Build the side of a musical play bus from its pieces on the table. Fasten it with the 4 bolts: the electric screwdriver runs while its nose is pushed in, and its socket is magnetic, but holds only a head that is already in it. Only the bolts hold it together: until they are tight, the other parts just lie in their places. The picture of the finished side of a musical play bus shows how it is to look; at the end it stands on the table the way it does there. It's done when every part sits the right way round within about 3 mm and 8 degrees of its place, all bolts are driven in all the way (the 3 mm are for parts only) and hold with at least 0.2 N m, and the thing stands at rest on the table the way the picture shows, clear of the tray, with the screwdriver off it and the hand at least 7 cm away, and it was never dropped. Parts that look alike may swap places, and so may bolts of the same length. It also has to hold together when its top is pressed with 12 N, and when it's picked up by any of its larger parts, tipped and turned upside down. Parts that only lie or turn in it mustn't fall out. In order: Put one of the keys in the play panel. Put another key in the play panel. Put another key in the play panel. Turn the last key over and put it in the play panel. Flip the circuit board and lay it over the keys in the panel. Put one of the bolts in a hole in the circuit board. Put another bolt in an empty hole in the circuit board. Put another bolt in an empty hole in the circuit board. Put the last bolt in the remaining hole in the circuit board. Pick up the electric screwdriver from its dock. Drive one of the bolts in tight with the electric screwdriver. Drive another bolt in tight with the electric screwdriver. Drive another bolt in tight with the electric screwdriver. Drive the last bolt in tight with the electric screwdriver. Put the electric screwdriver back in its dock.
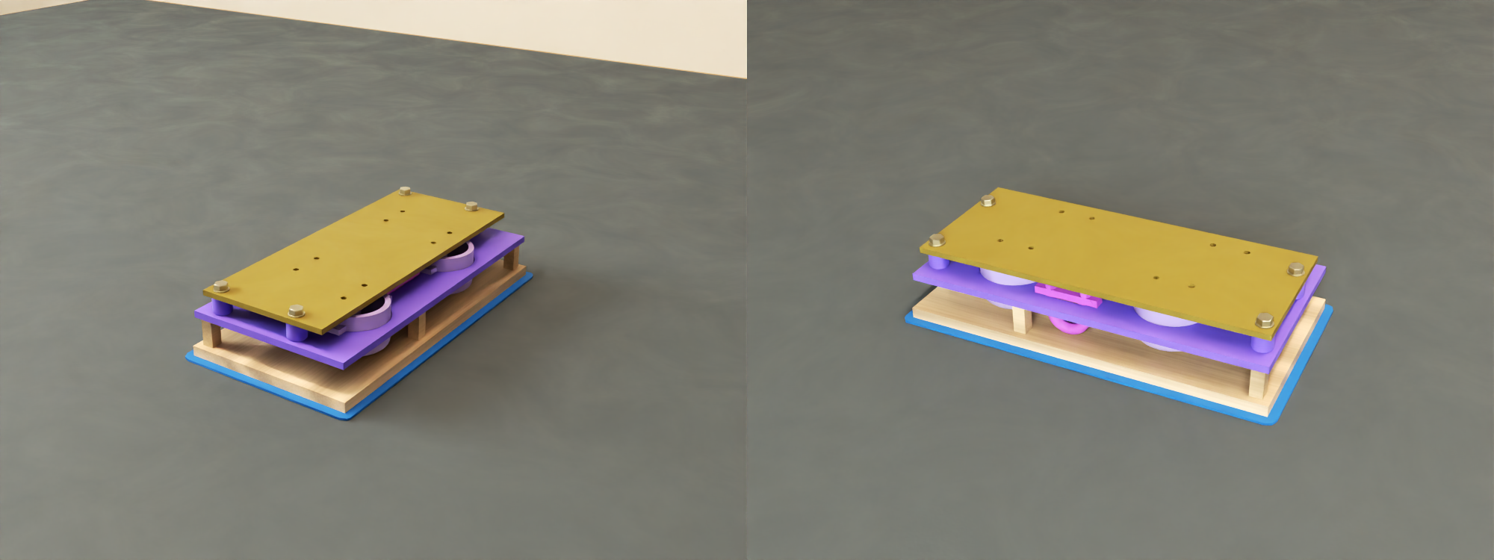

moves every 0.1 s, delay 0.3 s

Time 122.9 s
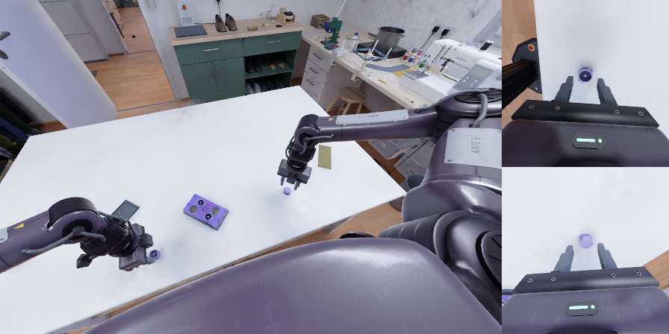C554 R539655337500600500593500463047e600550311 L417658272500600500458500591046e372558223

L501504499
L500503498
L500502499
hold
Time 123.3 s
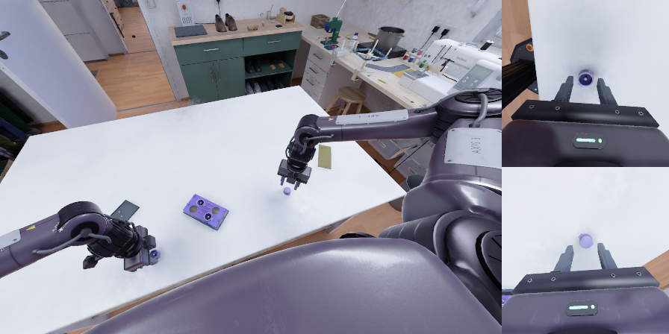C554 R539655337500600500593500463047e600550311 L418662272500600500458500591046e372559223

hold
L500499499500500500495
hold
hold
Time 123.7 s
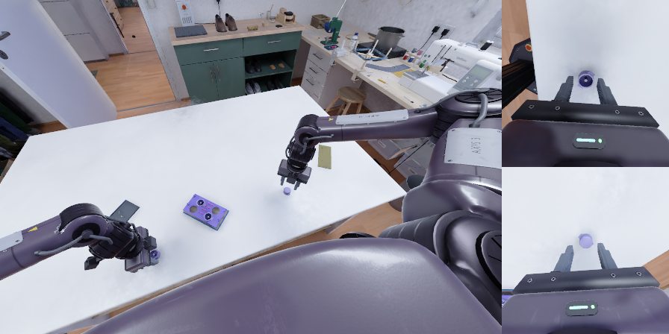C554 R539655337500600500593500463047e600550311 L417663272500600500458500591046e372560224

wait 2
L501500499500500500495
hold
L500500499500500500495
hold
